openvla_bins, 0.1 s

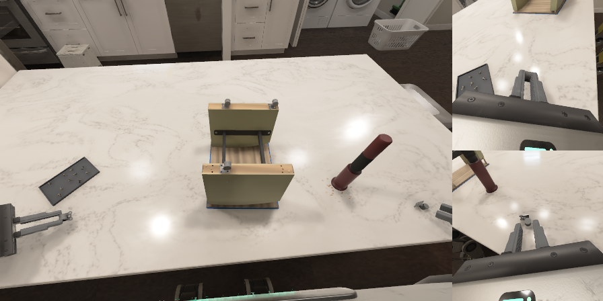R 593 167 517, -53 -25 81, 79 -49 37, 22. L -437 175 490, 75 -8 66, 32 91 -25, 13. Base. Head -4 53. Camera 1306, 0 -60 -80

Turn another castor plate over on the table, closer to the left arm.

128 128 128 128 128 128 52 130 127 129 115 131 110 21 128 128 128 128 128
